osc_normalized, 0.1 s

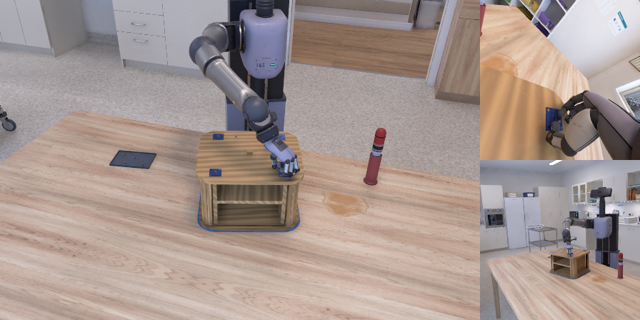R 654 -33 186, 0 0 -100, 71 70 0, 6, tips 15 26 90, 15 53 91, 6 36 62, -8 34 55. Base. Camera 1640 -278 912, -82 10 -56, 11 99 1

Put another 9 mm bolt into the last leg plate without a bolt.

[0.005, -0.021, 0.014, -0.038, -0.018, 0.000, 0.80, 0.000, 0.000, 0.000, 0.000, 0.000, 0.000, 0.000, 0.000, 0.000, 0.000, 0.000, 0.000, 0.000, 0.000, 0.000]
